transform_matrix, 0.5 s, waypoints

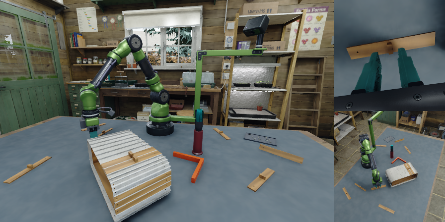R 285 -246 43, 0 0 -100, 76 65 0, 30. Camera 864 198 366, -95 -17 -26, -18 98 0
matrix: -0.646 0.763 0.001 0.285 0.763 0.646 -0.002 -0.246 -0.002 -0.001 -1.000 0.043; gripper: 0.030

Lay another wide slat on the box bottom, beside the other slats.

matrix: -0.647 0.763 0.000 0.283 0.763 0.647 -0.001 -0.240 -0.001 0.000 -1.000 0.018
